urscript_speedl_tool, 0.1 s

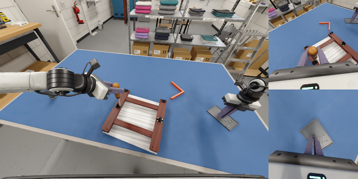R 544 557 275, -2 100 -4, 95 1 -31, 8. L -80 373 335, 50 70 51, 71 1 -70, 35. Base. Camera 583, 0 75 66, 100 0 0

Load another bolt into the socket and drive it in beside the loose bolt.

speedl(in_tool([0.000, 0.000, 0.000, 0.00, 0.00, 0.00]), a=5) # right
rq_move(238) # right
speedl(in_tool([-0.002, -0.003, -0.003, 0.00, 0.00, 0.00]), a=5) # left
rq_move(255) # left
set_base([0.000, 0.000, 0.00])
